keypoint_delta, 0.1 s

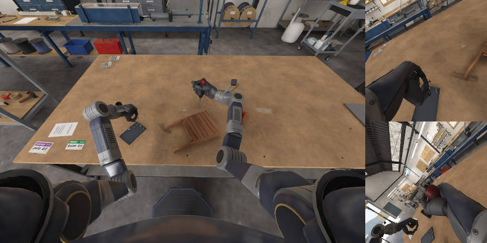R 39 414 499, -97 -3 -23, -23 -8 97, 0, tips 35 65 102, 20 38 68, 6 37 68, -9 32 64, -22 31 61. L -265 563 414, 24 97 -1, -3 0 -100, 0, tips 18 -41 105, 19 -54 107, 7 -45 63, -11 -43 56, -22 -42 51. Base. Head 0 55. Camera 698, 0 82 57, 100 0 0

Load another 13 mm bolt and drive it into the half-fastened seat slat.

R497497499500502501500502501t499504497i502508488m500506490r499509491l499509487 L493497499533490502532490502t500497498i501504498m500500501r500500500l500500500 B500500500
